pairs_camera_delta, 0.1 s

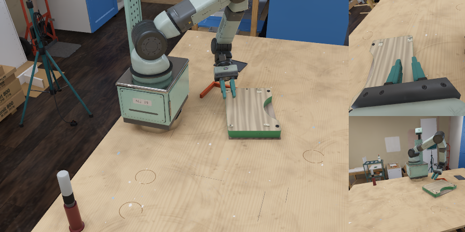R 224 -86 1620, 11 95 -29, -99 12 0, 28. Camera 1749, -5 -81 -58

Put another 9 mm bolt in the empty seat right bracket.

position x=+3 y=-32 z=+50 rotation rx=+7.1 ry=-3.2 rz=-2.9 grip=+5
